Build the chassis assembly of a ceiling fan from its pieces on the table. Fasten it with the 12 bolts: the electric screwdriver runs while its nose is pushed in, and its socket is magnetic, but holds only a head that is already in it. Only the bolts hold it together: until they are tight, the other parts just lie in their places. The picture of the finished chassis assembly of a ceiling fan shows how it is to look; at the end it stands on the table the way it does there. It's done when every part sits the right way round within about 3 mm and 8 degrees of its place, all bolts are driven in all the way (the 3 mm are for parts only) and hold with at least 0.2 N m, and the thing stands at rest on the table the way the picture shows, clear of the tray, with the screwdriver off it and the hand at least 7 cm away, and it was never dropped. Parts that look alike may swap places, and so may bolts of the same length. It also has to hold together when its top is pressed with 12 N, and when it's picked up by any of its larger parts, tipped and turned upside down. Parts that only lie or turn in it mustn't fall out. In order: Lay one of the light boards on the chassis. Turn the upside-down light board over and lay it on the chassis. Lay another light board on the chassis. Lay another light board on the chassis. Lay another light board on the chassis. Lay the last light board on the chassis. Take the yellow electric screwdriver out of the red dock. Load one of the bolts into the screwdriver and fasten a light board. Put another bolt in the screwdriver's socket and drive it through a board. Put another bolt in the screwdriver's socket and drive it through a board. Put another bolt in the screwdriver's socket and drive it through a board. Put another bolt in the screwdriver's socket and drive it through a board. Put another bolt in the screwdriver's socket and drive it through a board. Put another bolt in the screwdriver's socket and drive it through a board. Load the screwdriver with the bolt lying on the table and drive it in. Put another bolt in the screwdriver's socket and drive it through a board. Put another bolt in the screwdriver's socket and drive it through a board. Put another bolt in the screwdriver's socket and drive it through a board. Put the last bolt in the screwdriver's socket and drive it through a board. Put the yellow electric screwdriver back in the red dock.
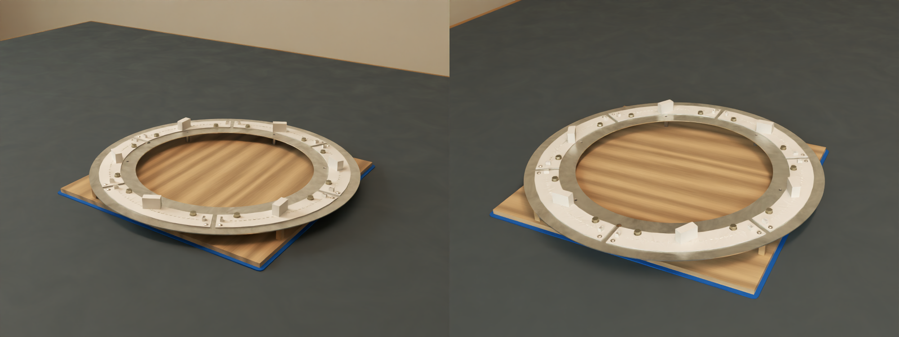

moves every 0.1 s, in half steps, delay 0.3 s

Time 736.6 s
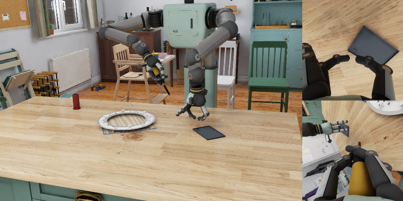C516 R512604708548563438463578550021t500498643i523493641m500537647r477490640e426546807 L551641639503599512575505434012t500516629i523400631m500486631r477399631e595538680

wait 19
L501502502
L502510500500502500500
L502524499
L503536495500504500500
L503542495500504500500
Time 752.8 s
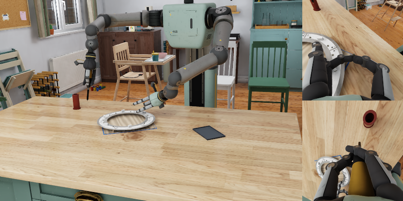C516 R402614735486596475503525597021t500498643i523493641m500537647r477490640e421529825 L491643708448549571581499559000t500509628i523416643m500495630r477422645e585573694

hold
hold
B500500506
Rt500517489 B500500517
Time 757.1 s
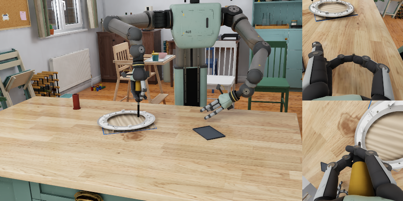C516 R483614651503596472444525579021t500498643i523493641m500537647r477490640e445529733 L570643683416549525528500596000t500509628i523416643m500496630r477422645e654573730

hold
hold
hold
hold
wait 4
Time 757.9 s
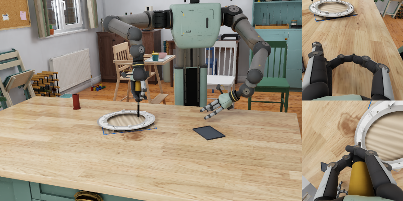C516 R483614651503596472444525579021t500498643i523493641m500537647r477490640e445529733 L570643683416549525528500596000t500509628i523416643m500495630r477422645e654573730

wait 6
Lt500496497m500505498
Li500495496r500499500
Li500494496m500504499r500498499
Lt500497498i500492495m500503499r500495498
Li500491494r500494497
Lr500494497
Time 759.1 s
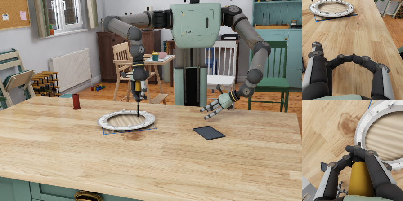C516 R483614651503596472444525579021t500498643i523493641m500537647r477490640e445529733 L570643683416549525528500596000t500509629i523416643m500496630r477421645e654573730

R501498502 Li500495496r500496497
R501502502 Lr500497498
R500510502
R498516500 Lr500498499
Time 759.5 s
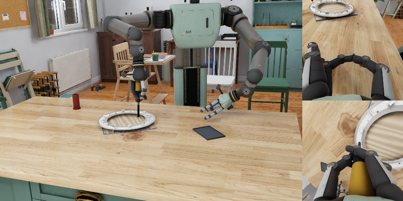C516 R483615651503596472444525579021t500498643i523493641m500537647r477490640e445529733 L570643683416549525528500596000t500509629i523409639m500496631r477415641e654573730

R498520500
R498522500
R498520500
R500514500
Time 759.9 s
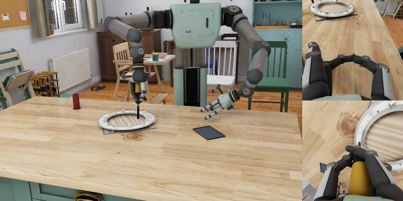C516 R483618651503596472444525579021t500498643i523493641m500537647r477490640e445530733 L570643683416549525528500596000t500509629i523411640m500496631r477413640e654573730

R500508502
R501504502
R501502502 Lt500496497
hold
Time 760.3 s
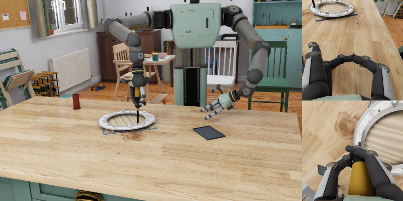C516 R482623650503596472444525579021t500498643i523493641m500537647r477490640e445532732 L570643683416549525528500596000t500509629i523411640m500496631r477412640e654573730

R501498502
hold
hold
hold
hold
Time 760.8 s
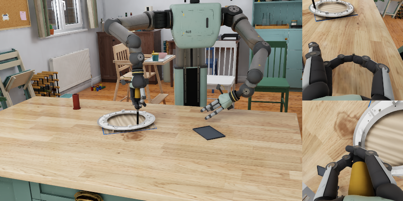C516 R482624650503596472444525579021t500498643i523493641m500537647r477490640e446532732 L570643683416549525528500596000t500509629i523411640m500496631r477412640e654573730

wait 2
R503500503
R505500505
hold
R502500507
R502500507
R501498504500500498500
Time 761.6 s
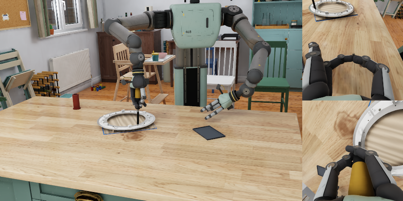C516 R482624650503596472444525579021t500498643i523493641m500537647r477490640e446532732 L570643683416549525528500596000t500509629i523411640m500496631r477412640e654573729

R499496498509500498500t500517490
R497494489515500498500
R501496482519500497500
R501496482519500497500
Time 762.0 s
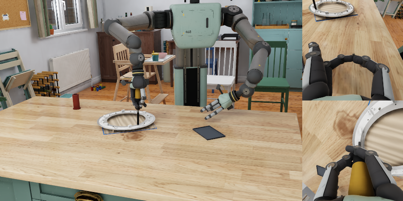C516 R482624650504597475444523580021t500498643i523492641m500537647r477490640e446533732 L570643683416549525528500596000t500509629i523411640m500496631r477412640e654573729

R499496481519500497500
R498496485517500496500
R500494492
hold
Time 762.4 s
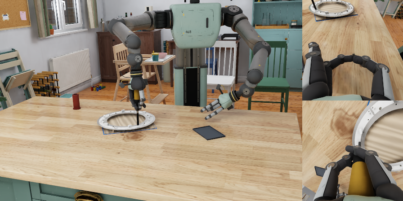C516 R481625646507599489444513582021t500498643i523492641m500537647r477490640e456532723 L570643683416549525528500596000t500509629i523411640m500496631r477412640e654573729

hold
R501496502
hold
hold
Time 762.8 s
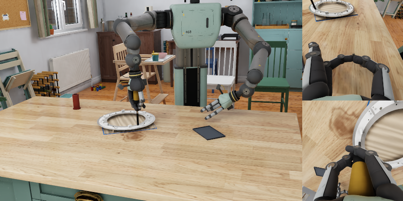C516 R481624645507599492444511582021t500498643i523492641m500537647r477490640e459532720 L570643683416549525528500596000t500509629i523411640m500496631r477412640e654573730

hold
hold
R501500502
R503506503
R503510503
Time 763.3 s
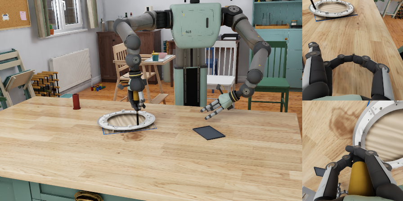C516 R481625645507599492444511582021t500498643i523492641m500537647r477490640e460532720 L570643683416549525528500596000t500509629i523411640m500496631r477412640e654573730

R503510503
R503508505
R503508505
R500508506
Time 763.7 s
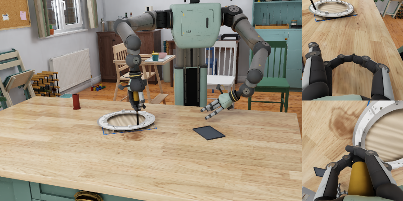C516 R481625645507599492444511582021t500498643i523492641m500537647r477490640e460533720 L570643684416549525528500596000t500509629i523411640m500496631r477412640e654573730

R500508506
R499508504
hold
R501510502
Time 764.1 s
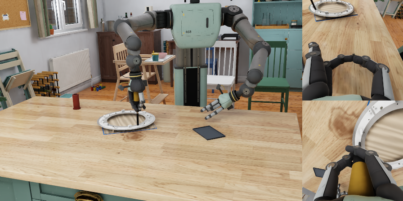C516 R481626645507599492444511582021t500498643i523492641m500537647r477490640e460533720 L570643683416549525528500596000t500509629i523411640m500496631r477412640e654573729

hold
hold
Rt500516490
R503508505
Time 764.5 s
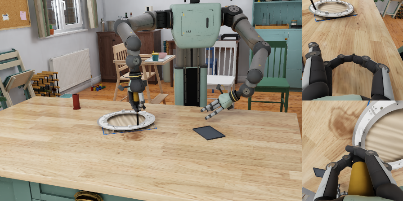C516 R481626645507599492444511582021t500498643i523492641m500537647r477490640e460533719 L570643684416549525528500596000t500509629i523411640m500496631r477412640e654573729

R501510504500500500500
hold
hold
R501508504502500500500
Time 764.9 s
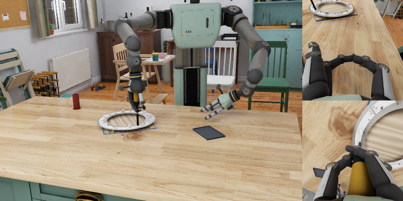C516 R481626645507599492444510582021t500498643i523492641m500537647r477490640e461533719 L570643683416549525528500596000t500509629i523411640m500496631r477412640e654573729

R500510506
hold
hold
R499510506502502500500
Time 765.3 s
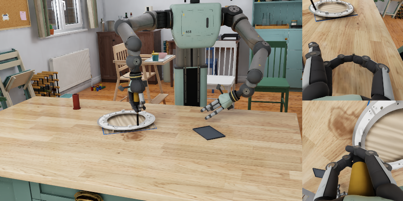C516 R481627645506600493444509582021t500498643i523492641m500537647r477490640e462533719 L570643683416549525528500596000t500509629i523411640m500496631r477412640e654573729

hold
R500510506502500500500
hold
R500510506502500500500
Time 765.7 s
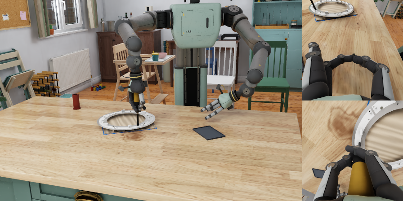C516 R481627645506600493445509583021t500498643i523492641m500537647r477490640e462533718 L570643684416549525528500596000t500509629i523411640m500496631r477412640e654573729

hold
R499510506
Ri500502501
Ri500501501
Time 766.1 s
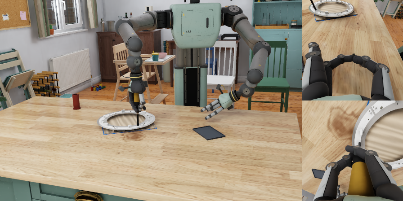C516 R481627645505600494444508583021t500498643i523491640m500537647r477490640e463533718 L570643683416549525528500596000t500509629i523411640m500496631r477412640e654573729

hold
R500512508
hold
hold
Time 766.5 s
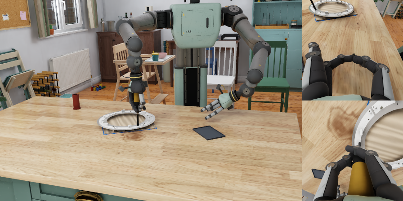C516 R481627645506600494444508583021t500498643i523493641m500537647r477490640e463533718 L570643683416549525528500596000t500509629i523411640m500496631r477412640e654573729

Ri500500499
Re506536500
R499510506m500472493r500501500
R498506508t500510494i500504502m500476494r500503502
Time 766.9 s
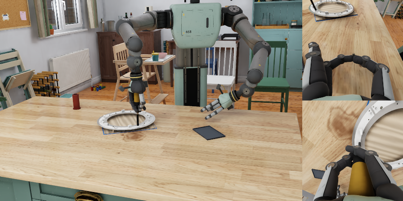C516 R481627645505600494444508583021t500498643i523492641m500537647r477490640e463533718 L570643684416549525528500596000t500509629i523411640m500496631r477412640e654573729

R500498508t500505497i500507504m500479496r500506503
Rt500503499i500508505m500481497r500507504
R499502506t500502499i500508504m500483497r500506503
R500502506504500501500t500502499m500484498r500505503e515494489
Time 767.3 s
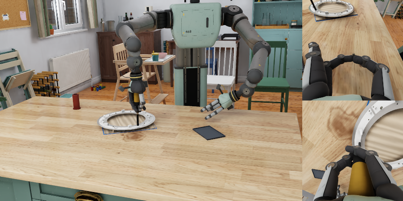C516 R481626645505600494444508583022t500497643i523493641m500537647r477492641e462536719 L570643683416549525528500596000t500509629i523411640m500496631r477412640e654572729

R501502504505500503500t500502499m500486498 Le495500497
R503504505505500503500t500502499m500487498r500503501
R503504505505500503500i500503501m500488498
R500506506507500504500t500502499i500504501e536496480
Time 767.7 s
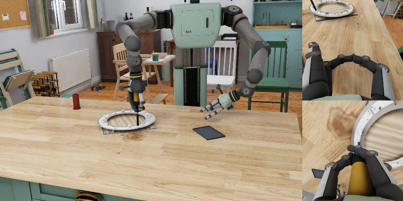C516 R481626645505600495444506583023t500495644i523497643m500535647r477498644e464535717 L570643683416549525528500596000t500509629i523411640m500496631r477412640e655573730

R500504506507500506500m500489498
R500504506507500506500m500490499r500501501
R499506506509500504500t500503499i500502501m500491499e540500479
R498506508t500503499 Le497502497
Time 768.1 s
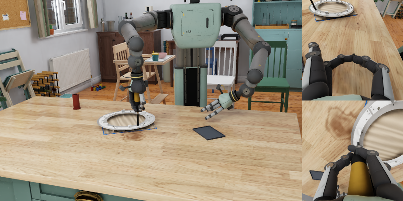C516 R481626645501600499444501583023t500494645i523498643m500534647r477500645e469533715 L570643683416549525528500596000t500509629i523411640m500496631r477412640e654572729

R498506508
R498508508i500504502
R498514510i500502501m500493499
Ri500503501
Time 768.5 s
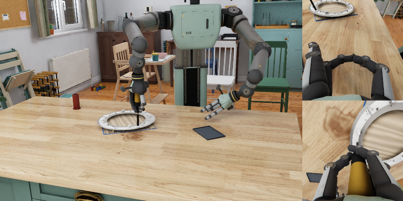C516 R482626644500600503444498583023t500492645i523498643m500533648r477501646e473531712 L570643683416548525528500596000t500509629i523411640m500496631r477412640e654572730

Ri500501500
Ri500503501m500494499
hold
Ri500501501
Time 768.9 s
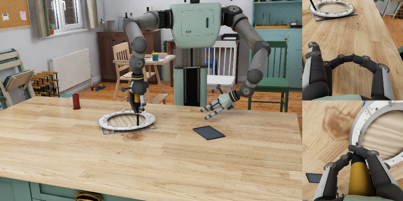C516 R481627645500600503444498583023t500492645i523498643m500533648r477501646e473532712 L570643683416549525528500596000t500509629i523411640m500496631r477412640e654573729

Rt500505498
Rt500513493i500496498m500490498r500496498
Rt500522487i500493496m500484497r500491495
Rt500527483i500492495m500480496r500489494
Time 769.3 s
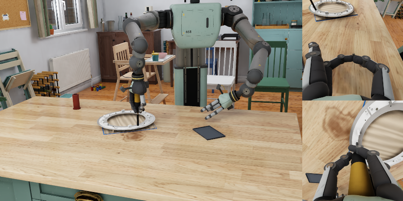C516 R481627645500600503444498583023t500492645i523498643m500533648r477501646e473532712 L570643683416549525528500596000t500509629i523411640m500496631r477412640e654573729

Ri500497498m500479495
Ri500501500m500477494r500497498
Ri500501501r500502501
Rr500503502
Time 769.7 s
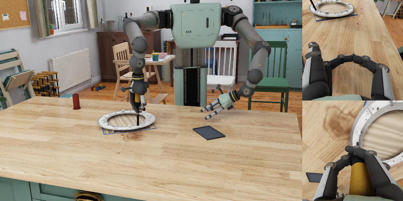C516 R482627644500600502443498582021t500495644i523490639m500534648r477493641e473532712 L570643683416549525528500596000t500509629i523411640m500496631r477412640e654573730

hold
hold
hold
hold
